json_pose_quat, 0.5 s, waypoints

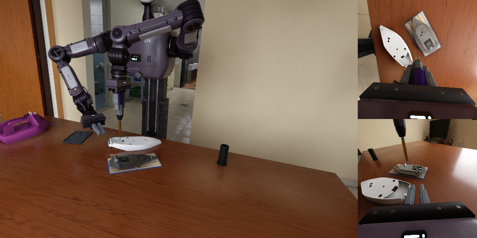R 407 -83 81, 49 80 -36, 85 -52 1, 11. L 444 44 243, 0 0 -100, 100 -1 0, 29. Base. Camera 1191 495 493, -92 -22 -32, -26 96 8
{"right": {"position": [0.407, -0.083, 0.081], "rotation": [0.274, -0.717, -0.406, -0.497], "gripper": 0.011}, "left": {"position": [0.444, 0.044, 0.243], "rotation": [0.001, 0.712, 0.702, -0.001], "gripper": 0.029}, "base": [0.000, 0.000, 0.000]}

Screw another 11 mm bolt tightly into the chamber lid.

{"right": {"position": [0.369, -0.193, 0.063], "rotation": [0.106, -0.805, -0.561, -0.159], "gripper": 0.007}, "left": {"position": [0.447, 0.154, 0.218], "gripper": 0.000}}
